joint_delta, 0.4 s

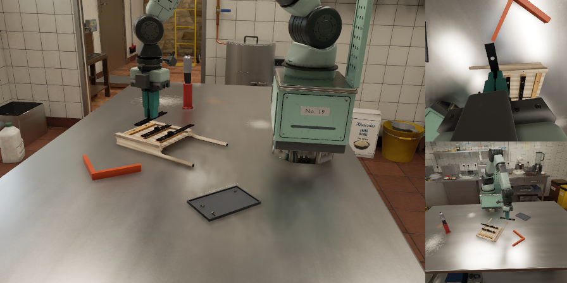R joints -23 42 0 105 1 33 -49, 441 157 151, -1 0 -100, 95 -32 -1, 7. Camera 167 1158 469, 9 -93 -36, -99 -11 3

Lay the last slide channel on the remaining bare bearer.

R617541504463490497423493
